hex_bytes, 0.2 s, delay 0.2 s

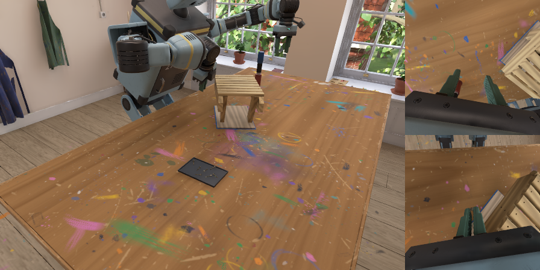R 7 397 1108, -9 89 44, 56 -32 77, 6. L 406 281 1346, 0 100 -1, -91 0 -42, 52. Base. Camera 563, 1 50 86, 100 -2 0

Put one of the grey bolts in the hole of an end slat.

891A1A80089890C94DFFF800800800800800800870800800800
